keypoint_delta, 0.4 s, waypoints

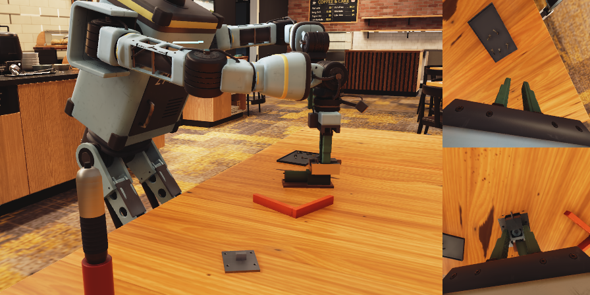R 266 293 1093, 0 100 0, -4 0 -100, 29. L 309 216 1463, 0 100 -1, -23 1 97, 25. Base. Camera 369, 0 24 97, 100 1 0

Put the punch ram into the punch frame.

R500500500500500515499500485 L500500500500499500500500500 B500500500
